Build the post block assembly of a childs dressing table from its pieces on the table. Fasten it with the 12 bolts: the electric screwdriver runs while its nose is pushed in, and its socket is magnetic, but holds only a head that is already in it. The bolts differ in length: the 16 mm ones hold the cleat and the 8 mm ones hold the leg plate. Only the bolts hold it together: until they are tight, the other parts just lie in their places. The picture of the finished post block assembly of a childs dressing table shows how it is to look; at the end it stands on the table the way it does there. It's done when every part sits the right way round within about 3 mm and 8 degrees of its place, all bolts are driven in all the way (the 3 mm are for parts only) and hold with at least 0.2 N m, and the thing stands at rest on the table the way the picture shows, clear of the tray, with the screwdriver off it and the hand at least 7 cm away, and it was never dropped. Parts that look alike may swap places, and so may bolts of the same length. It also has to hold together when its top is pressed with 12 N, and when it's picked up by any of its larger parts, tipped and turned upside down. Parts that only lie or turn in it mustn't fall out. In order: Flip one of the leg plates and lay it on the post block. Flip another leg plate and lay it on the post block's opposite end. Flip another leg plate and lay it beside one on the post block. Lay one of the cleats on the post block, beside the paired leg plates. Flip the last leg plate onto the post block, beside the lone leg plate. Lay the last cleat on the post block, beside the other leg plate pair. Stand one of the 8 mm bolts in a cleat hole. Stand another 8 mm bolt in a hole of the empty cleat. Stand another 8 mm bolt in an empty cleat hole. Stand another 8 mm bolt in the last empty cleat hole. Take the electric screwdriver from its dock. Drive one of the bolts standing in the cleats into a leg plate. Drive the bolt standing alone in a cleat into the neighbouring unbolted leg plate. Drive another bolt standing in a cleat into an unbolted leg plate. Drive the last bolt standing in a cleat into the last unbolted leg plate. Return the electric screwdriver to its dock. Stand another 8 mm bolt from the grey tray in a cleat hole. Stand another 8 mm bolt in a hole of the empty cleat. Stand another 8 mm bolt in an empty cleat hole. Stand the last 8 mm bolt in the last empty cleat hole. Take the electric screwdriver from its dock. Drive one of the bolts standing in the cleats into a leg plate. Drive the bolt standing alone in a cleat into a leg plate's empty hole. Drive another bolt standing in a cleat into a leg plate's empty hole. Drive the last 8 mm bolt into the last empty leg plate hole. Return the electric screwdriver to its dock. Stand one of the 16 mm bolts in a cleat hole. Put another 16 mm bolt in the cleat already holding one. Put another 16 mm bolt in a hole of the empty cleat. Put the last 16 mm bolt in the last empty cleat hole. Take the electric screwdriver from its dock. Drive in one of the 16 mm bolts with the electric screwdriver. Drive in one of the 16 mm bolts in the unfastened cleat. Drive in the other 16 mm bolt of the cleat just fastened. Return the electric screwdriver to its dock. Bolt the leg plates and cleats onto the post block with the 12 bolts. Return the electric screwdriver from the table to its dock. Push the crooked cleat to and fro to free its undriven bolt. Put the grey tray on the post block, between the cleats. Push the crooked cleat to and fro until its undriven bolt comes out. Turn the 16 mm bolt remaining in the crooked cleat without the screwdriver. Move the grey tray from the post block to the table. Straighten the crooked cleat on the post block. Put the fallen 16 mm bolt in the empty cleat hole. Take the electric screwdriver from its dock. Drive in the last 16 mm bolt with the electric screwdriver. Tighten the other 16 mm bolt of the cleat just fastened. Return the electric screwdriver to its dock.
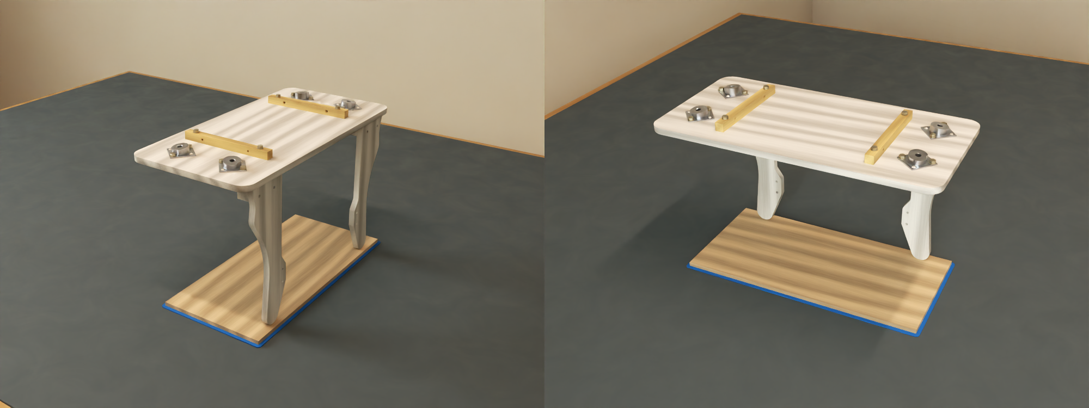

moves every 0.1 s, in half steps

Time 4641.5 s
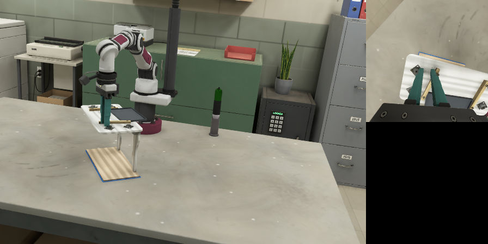C519 R442617576500600501443499582018

hold
hold
hold
hold
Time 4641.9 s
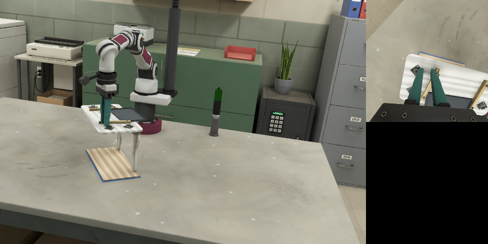C519 R442617576500600501443499582018

hold
hold
hold
hold
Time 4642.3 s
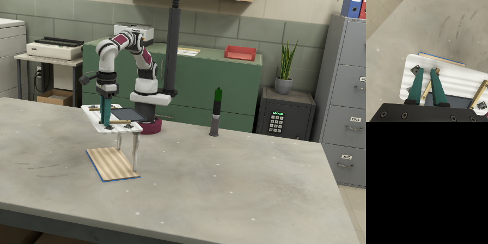C519 R442617576500600501443499582018

hold
hold
hold
hold
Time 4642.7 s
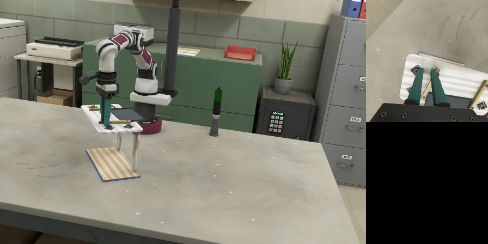C519 R442617576500600501443499582018

hold
hold
hold
hold
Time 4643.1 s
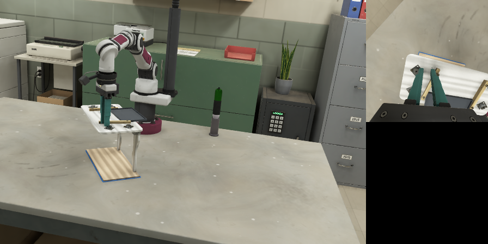C519 R442617576500600501443499582018

hold
hold
hold
hold
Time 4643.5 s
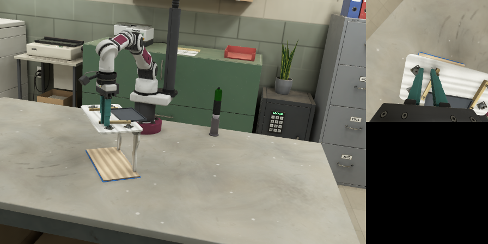C519 R442617576500600501443499582018

hold
hold
hold
hold
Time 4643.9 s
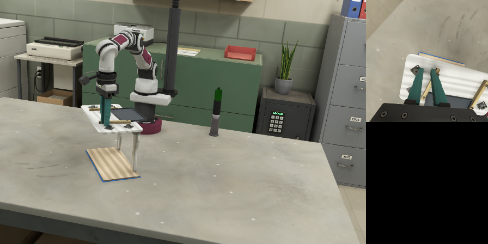C519 R442617576500600501443499582018

hold
hold
hold
hold
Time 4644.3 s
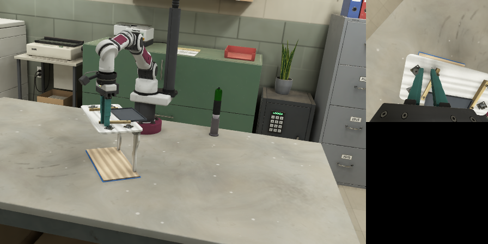C519 R442617576500600501443499582018

hold
hold
hold
hold
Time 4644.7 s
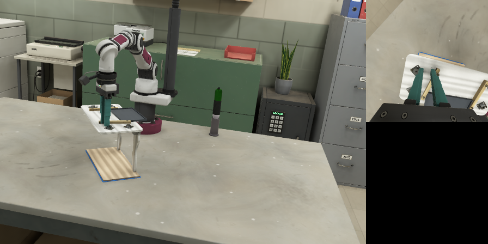C519 R442617576500600501442499582018

hold
hold
R496500501501494502491
hold
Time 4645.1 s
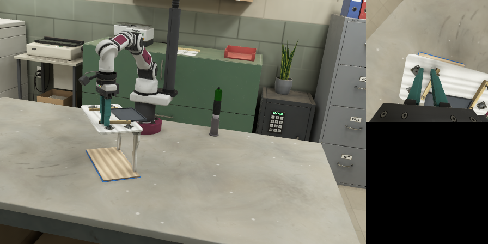C519 R442617576500600501442499582018

hold
hold
hold
R500494500
